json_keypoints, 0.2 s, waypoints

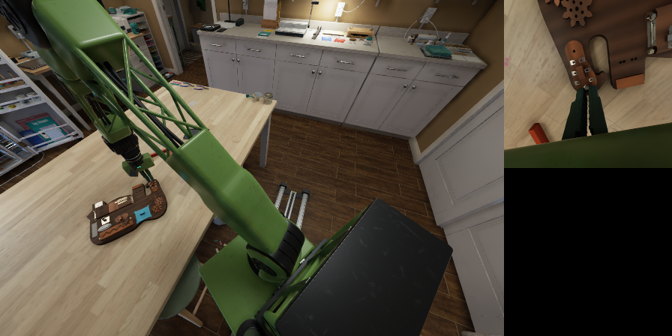R 686 214 17, -13 1 -99, 14 99 -1, 6. Base. Camera -2 145 710, 48 -41 -78, -65 -76 0
{"arm": {"points": [701.3, 212.7, 136.3, 683.9, 201.2, 17.4, 687.5, 226.8, 17.2]}, "base": [0.0, 0.0, 0.000]}

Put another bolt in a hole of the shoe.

{"arm": {"points": [701.2, 212.6, 134.3, 684.3, 204.1, 15.4, 687.1, 223.9, 15.2]}}
